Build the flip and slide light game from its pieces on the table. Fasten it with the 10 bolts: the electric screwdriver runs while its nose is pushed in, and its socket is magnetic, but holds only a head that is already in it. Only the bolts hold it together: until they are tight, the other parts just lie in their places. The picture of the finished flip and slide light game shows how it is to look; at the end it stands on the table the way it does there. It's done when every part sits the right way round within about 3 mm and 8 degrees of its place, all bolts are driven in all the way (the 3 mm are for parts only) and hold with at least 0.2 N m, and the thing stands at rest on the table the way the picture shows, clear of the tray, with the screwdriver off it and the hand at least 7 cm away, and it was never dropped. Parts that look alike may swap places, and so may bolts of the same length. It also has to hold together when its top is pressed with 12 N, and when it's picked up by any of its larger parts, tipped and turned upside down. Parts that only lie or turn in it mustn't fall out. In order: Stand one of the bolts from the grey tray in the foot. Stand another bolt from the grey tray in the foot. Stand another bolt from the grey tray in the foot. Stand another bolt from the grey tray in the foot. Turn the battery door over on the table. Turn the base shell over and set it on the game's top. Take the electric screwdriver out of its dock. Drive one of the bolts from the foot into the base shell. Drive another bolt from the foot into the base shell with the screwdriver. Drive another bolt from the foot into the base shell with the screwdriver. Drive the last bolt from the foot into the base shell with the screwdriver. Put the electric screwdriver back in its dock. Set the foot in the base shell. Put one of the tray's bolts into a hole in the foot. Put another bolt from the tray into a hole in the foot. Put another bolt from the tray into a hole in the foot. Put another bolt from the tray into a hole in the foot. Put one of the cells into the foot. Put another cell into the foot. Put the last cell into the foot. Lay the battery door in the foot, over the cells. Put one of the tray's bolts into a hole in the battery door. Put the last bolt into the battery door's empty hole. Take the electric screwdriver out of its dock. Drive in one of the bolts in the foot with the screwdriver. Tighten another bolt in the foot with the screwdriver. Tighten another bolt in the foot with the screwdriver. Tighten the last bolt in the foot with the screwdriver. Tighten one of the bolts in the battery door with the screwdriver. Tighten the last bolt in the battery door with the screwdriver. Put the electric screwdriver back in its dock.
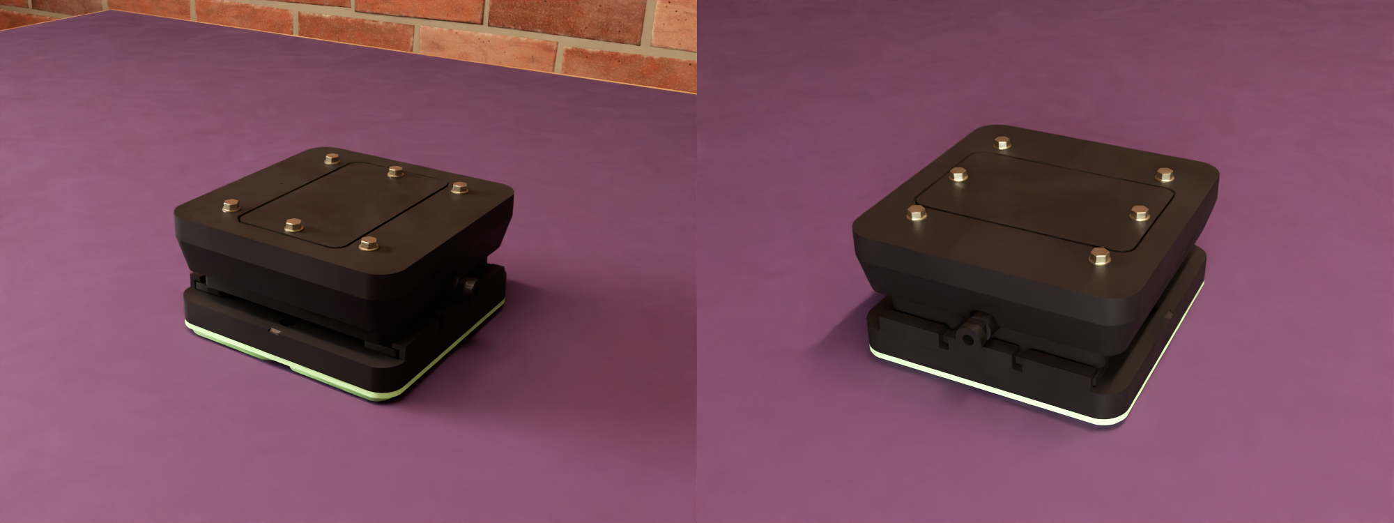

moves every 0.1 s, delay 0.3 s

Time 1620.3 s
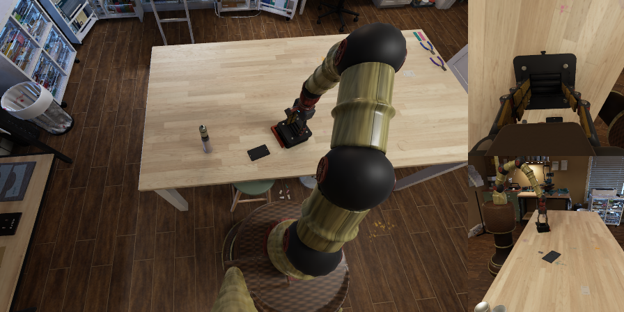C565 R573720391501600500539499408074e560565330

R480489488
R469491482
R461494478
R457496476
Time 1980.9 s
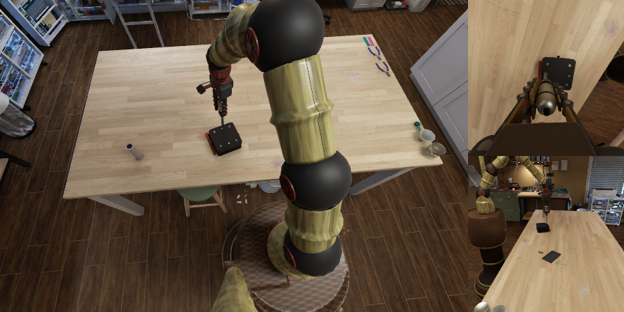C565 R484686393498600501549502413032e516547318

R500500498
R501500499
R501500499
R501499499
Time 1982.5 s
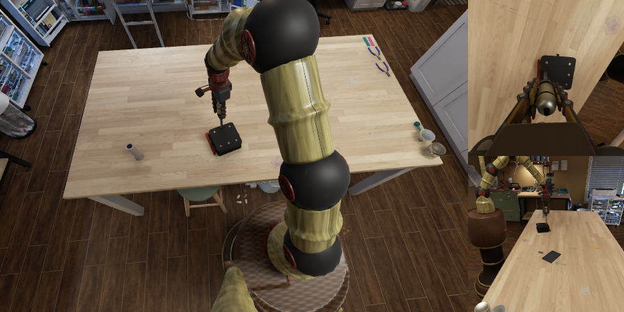C565 R482689392499600501549502413032e515548319

hold
hold
hold
hold
hold
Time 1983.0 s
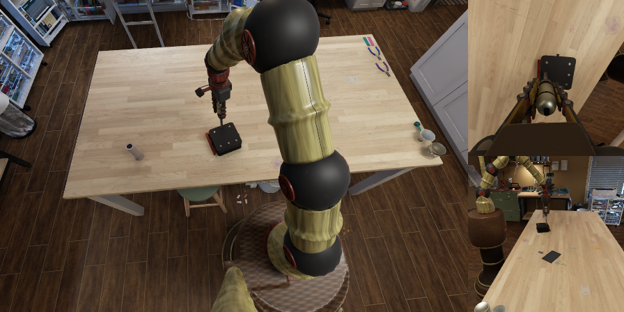C565 R482689392499600501549502413032e515548319

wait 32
R501498499
R501499500
R500502500
R501505499
R501507498
R502507497
R502507497
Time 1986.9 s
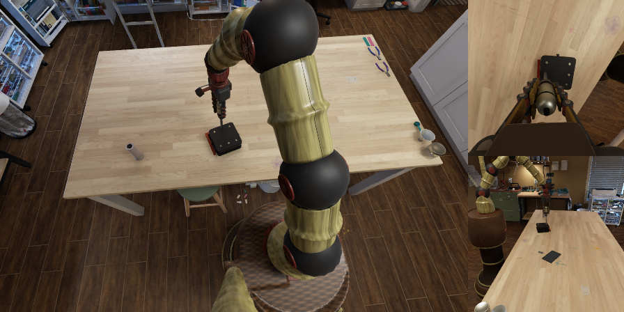C565 R482689393499600501549501413032e515549320

hold
hold
R502507498
hold
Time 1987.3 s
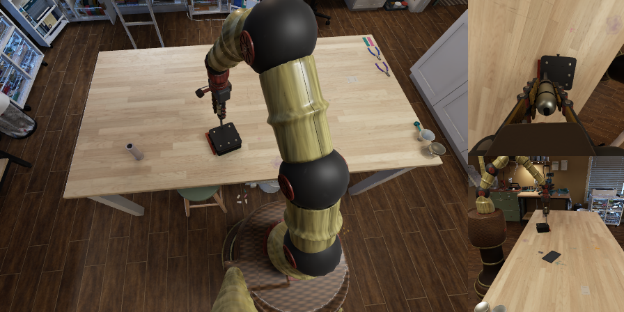C565 R482690393498600501549502413032e514549321

R502507497
R502507497
hold
R502507498
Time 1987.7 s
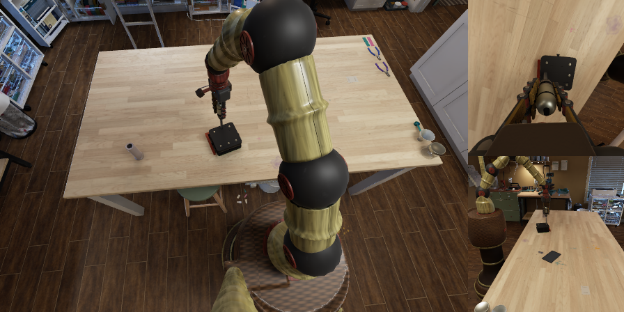C565 R482690393498600501549502413032e514549321

R502508498
hold
hold
R502508496
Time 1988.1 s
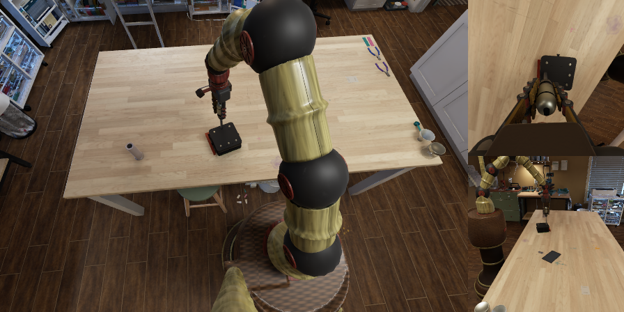C565 R482690393498600501549501413032e514549321

hold
R502508496
R502509497
hold
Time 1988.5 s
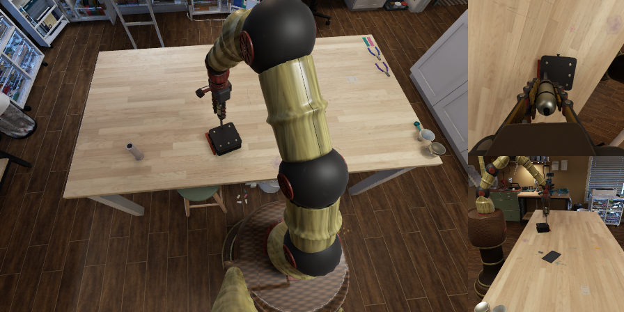C565 R482690393498600501549502413032e514549321

hold
R502509496
hold
hold
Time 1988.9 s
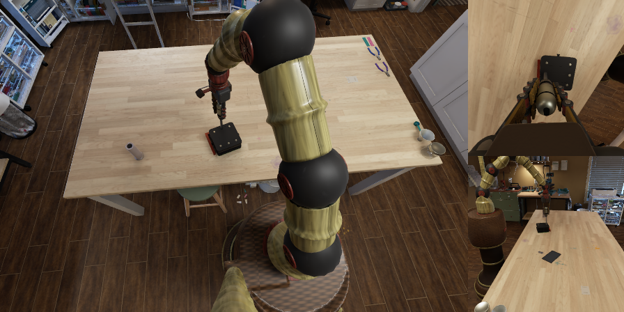C565 R482691393498600501549502413032e514550322

hold
hold
hold
R502508496
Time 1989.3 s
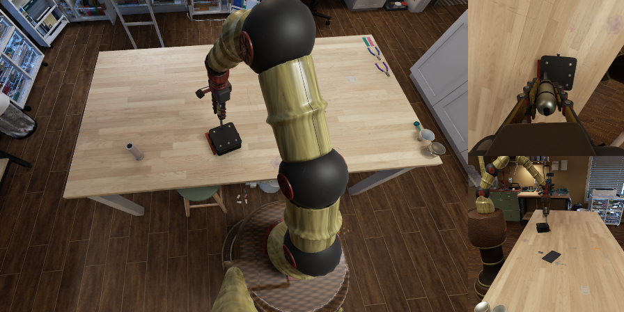C565 R482691393498600501549502413032e514550322

hold
hold
hold
hold
